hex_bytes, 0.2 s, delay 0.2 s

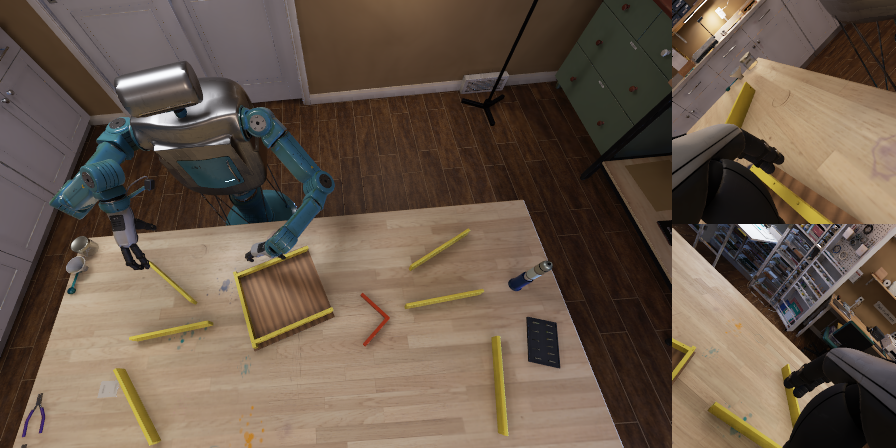R -576 774 339, 0 100 0, 7 0 -100, 96, tips 15 -12 123, 21 106 124, 4 106 125. L -322 1077 415, 0 100 0, 100 0 -3, 96, tips 15 12 123, 21 -106 124, 4 -106 125. Base. Camera 1157, -5 89 45, 100 6 0

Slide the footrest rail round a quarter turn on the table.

80080080080080080000080080080080080080080080080081880E8C3800800800000800800800800800800800800800800800800
